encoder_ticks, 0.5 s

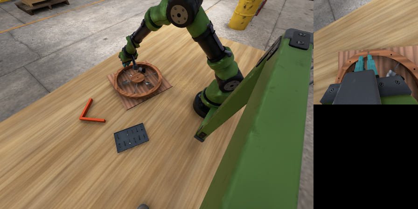R joints -34 41 -32 98 31 19 -8, 560 77 71, 55 -4 -84, -21 -97 -9, 13. Camera 23 444 534, 34 -44 -83, -79 -61 0
1657,2509,1687,3160,2404,2263,1958,13

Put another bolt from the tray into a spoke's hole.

1488,2450,1585,3158,2243,2603,2059,21
